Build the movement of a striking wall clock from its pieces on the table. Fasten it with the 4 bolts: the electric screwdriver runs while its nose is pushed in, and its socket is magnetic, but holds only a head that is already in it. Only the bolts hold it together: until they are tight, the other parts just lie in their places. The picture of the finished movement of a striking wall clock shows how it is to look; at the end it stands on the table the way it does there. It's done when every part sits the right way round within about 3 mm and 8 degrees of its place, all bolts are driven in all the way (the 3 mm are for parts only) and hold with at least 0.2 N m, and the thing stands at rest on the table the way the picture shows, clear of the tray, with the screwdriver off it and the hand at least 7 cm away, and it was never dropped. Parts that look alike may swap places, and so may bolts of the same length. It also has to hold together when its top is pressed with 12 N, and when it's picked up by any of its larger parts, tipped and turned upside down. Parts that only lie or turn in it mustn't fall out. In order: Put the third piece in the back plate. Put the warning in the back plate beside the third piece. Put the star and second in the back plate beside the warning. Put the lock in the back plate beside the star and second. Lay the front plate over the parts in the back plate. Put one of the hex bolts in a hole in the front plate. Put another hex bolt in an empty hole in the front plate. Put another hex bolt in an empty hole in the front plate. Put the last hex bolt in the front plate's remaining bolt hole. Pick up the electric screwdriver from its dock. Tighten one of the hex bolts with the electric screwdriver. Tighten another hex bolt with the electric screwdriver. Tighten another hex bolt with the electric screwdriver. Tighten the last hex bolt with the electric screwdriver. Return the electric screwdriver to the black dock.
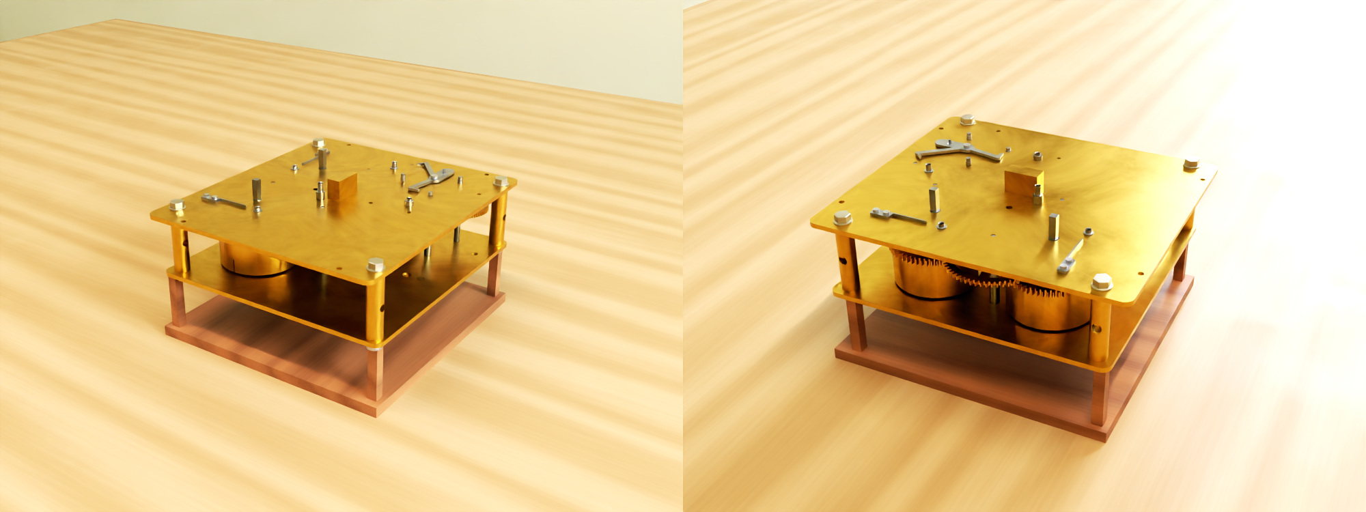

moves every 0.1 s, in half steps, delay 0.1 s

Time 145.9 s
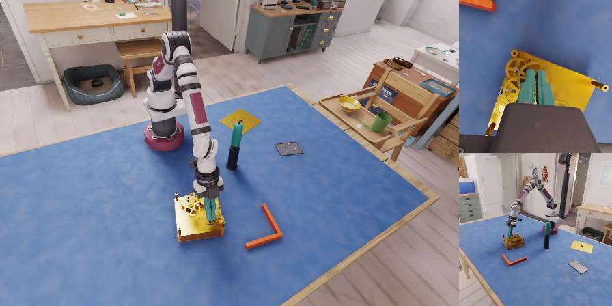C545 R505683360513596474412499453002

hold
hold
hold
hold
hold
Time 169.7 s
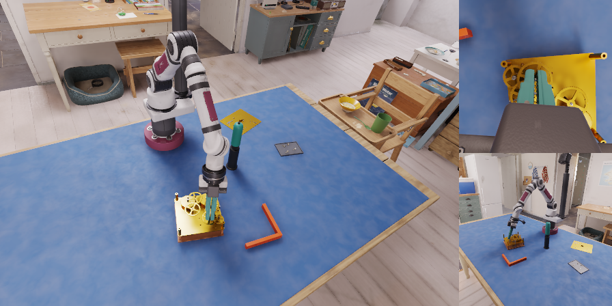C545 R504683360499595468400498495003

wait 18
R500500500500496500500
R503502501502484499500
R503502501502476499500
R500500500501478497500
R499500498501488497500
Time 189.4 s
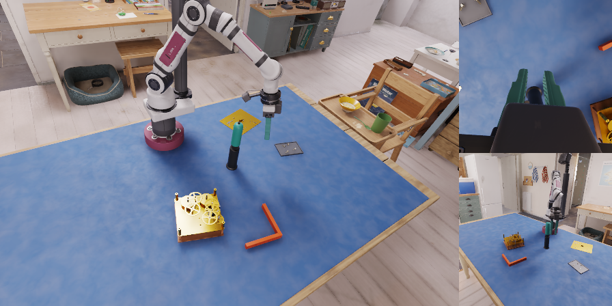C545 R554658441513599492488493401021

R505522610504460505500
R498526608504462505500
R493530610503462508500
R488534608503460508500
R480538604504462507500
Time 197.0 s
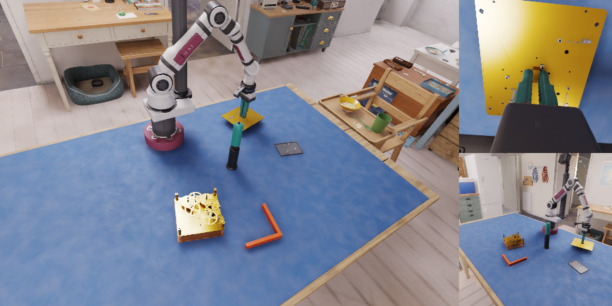C545 R540693510500600500570500428008

R571474440500554500500
R572472431499556498500
R568472426499558498500
R560474423497558499500
R555476414497556499500
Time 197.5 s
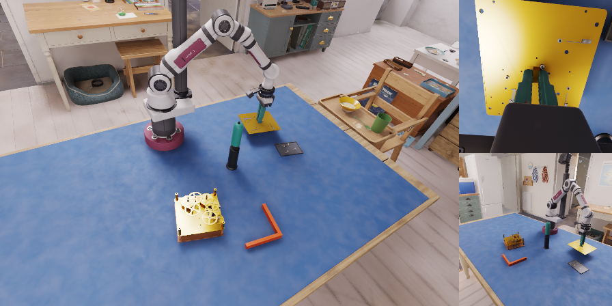C545 R558686493499600501526501404008

R549476408499556498500
R540476404499556498500
R533476403497556499500
R526478401497556499500
R521480398499556498500
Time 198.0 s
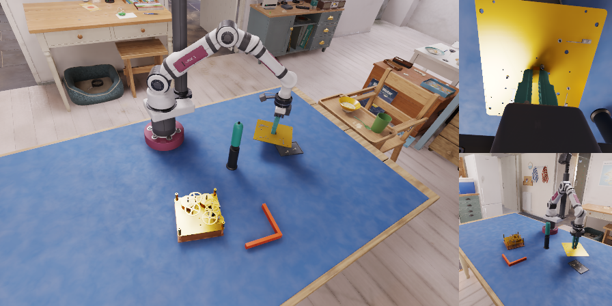C545 R569680467499600500473500404008

R512482397499556498500
R504482393497558499500
R496482394497556499500
R488484396498556501500
R479484399498556501500
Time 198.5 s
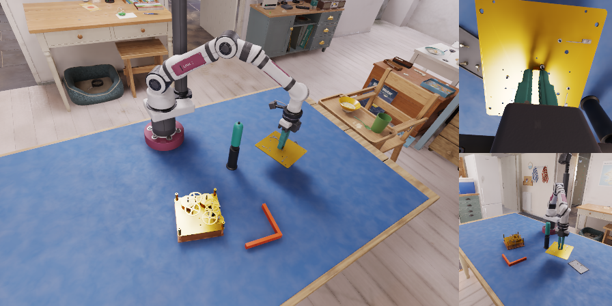C545 R571676439500600500427500432008

R473484400497556499500
R465486402497554499500
R457488405500556500500
R452488407500556500500
R447488410498556501500
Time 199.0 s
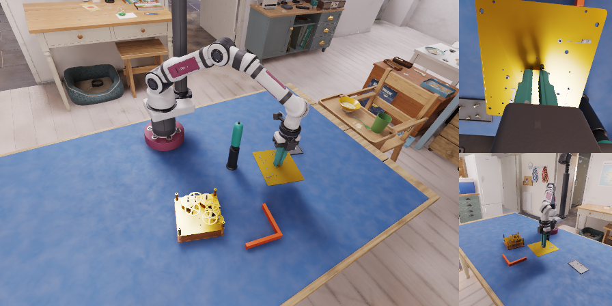C545 R562673412500600501402500479008

R440490417498556501500
R433490421498554501500
R426490426498554501500
R422490431498556501500
R416492438499556503500
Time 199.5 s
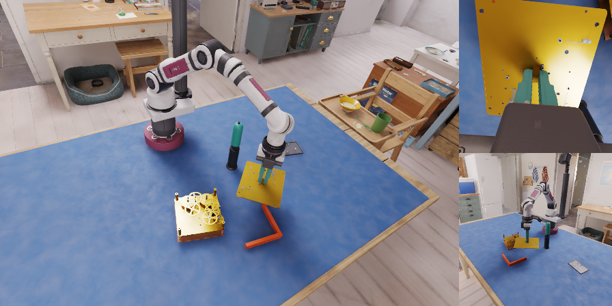C545 R545670389500600500405500532008

R411494443501556502500
R408496453500556500500
R404496459498556501500
R400496466499556503500
R398498473499558503500
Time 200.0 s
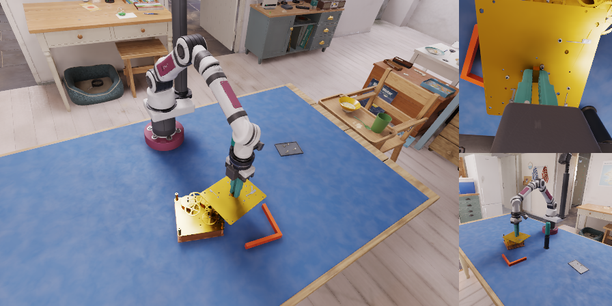C545 R520670375500600500436500577008

R405504481501554502500
R418510489501546502500
R446520495499530503500
R473530501501514502500
R490526501
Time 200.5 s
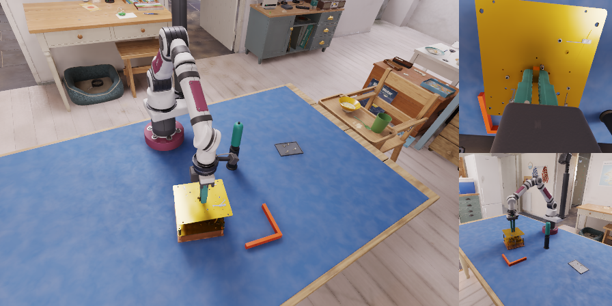C545 R497673370500600500476500597008

R498518501500502500500
R500508500
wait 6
R500498500
hold
R503500501
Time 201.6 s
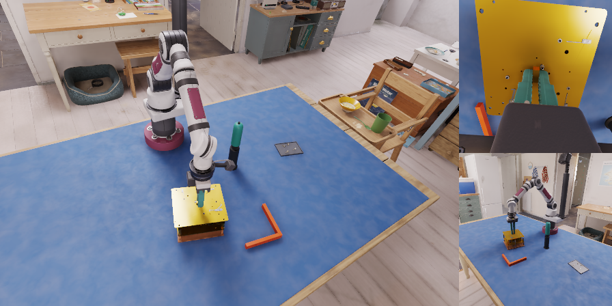C545 R496678370500600501479499598008

R503502501
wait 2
R500498500
hold
R500500500
hold
R500500500498500501500
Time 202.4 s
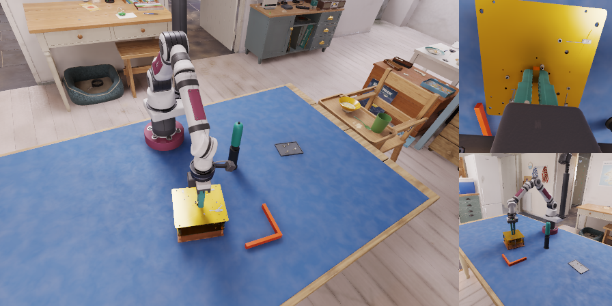C545 R496678371500600501479499598008

hold
hold
R500502500
hold
hold
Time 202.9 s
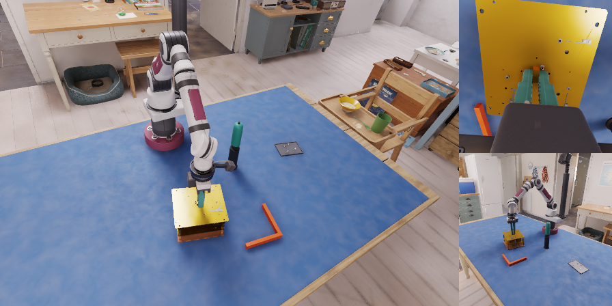C545 R496679371500600501479499598008

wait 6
R500500500
R500498500
R498494501496500499500
hold
hold
hold
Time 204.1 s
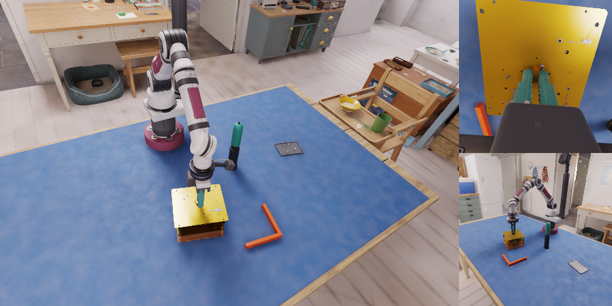C545 R496678371500600499479501598008

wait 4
R502498499
hold
R500498500
hold
R500500500
hold
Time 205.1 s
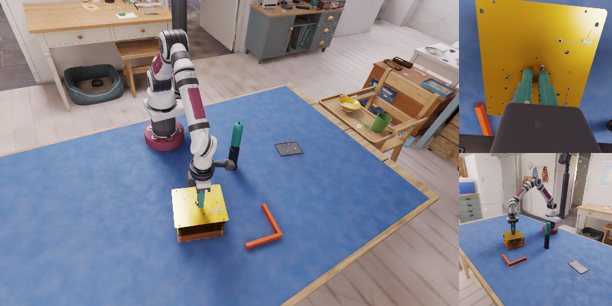C545 R496678371500600499479501598008

hold
R501498497
R499498498
R500498500
hold
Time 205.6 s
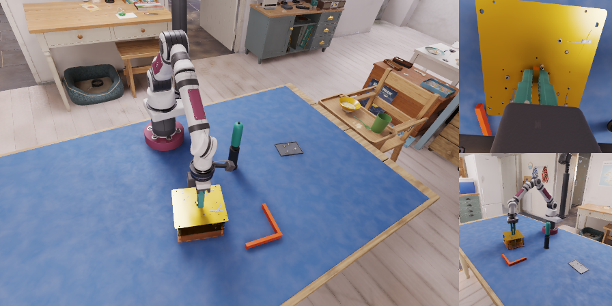C545 R496679371500600499479501598008

R502498499
hold
hold
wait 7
R502500499500500500500
R502502499
